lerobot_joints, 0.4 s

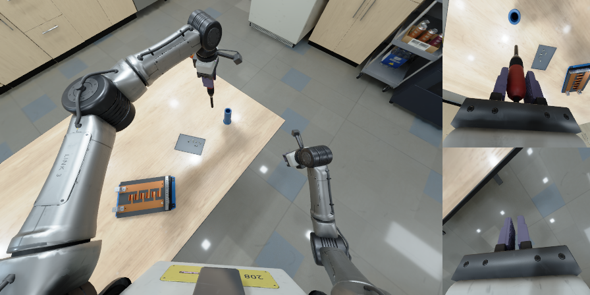R joints 3 23 -3 115 29 -97 -12, 441 -299 77, 28 13 -95, 44 -90 0, 9. L joints 87 12 -84 58 85 -93 -55, 662 71 301, 0 -1 -100, -98 19 0, 30. Torso joints 376. Base. Camera 216 3 739, 36 2 -93, 5 -100 0
{"right_j1.pos": 3.3, "right_j2.pos": 22.6, "right_j3.pos": -2.7, "right_j4.pos": 114.8, "right_j5.pos": 29.3, "right_j6.pos": -97.4, "right_j7.pos": -11.8, "right_grip.pos": 10, "left_j1.pos": 87.3, "left_j2.pos": 12.3, "left_j3.pos": -84.1, "left_j4.pos": 58.3, "left_j5.pos": 85.1, "left_j6.pos": -93.1, "left_j7.pos": -55.4, "left_grip.pos": 32, "t1.pos": 375.6, "forward.pos": 0.0, "left.pos": 0.0, "turn_left.pos": 0.0}

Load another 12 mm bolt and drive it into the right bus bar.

{"right_j1.pos": 3.2, "right_j2.pos": 22.6, "right_j3.pos": -2.7, "right_j4.pos": 114.9, "right_j5.pos": 29.3, "right_j6.pos": -97.4, "right_j7.pos": -11.8, "right_grip.pos": 20, "left_j1.pos": 87.4, "left_j2.pos": 12.3, "left_j3.pos": -84.1, "left_j4.pos": 58.2, "left_j5.pos": 85.1, "left_j6.pos": -93.2, "left_j7.pos": -55.4, "left_grip.pos": 0, "t1.pos": 375.7, "forward.pos": 0.0, "left.pos": 0.0, "turn_left.pos": 11.3}
